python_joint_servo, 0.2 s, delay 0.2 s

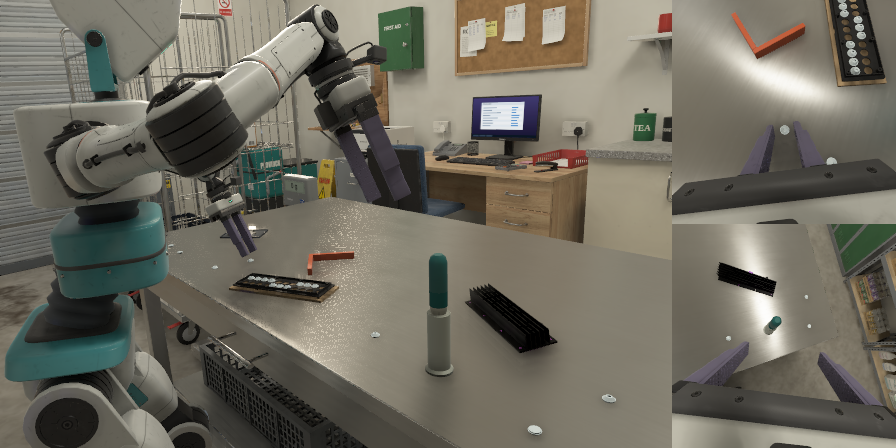R joints 107 63 -79 109 -97 108 45, 471 -367 321, 31 -22 -92, -8 -97 21, 128. L joints 97 103 -121 121 -94 46 -24, 353 399 35, 33 -26 -91, -63 -77 0, 36. Torso joints 329. Base. Camera 165 -1086 472, 29 92 -25, 95 -31 -6
right.servo_j([1.868, 1.105, -1.378, 1.907, -1.689, 1.893, 0.779])
right.gripper.move(0.128)
left.servo_j([1.687, 1.797, -2.111, 2.104, -1.636, 0.811, -0.427])
left.gripper.move(0.036)
torso.move(0.329)
base.move(0.000, 0.000, 0.000)

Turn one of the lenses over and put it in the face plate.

left.servo_j([1.674, 1.763, -2.131, 2.089, -1.652, 0.773, -0.405])
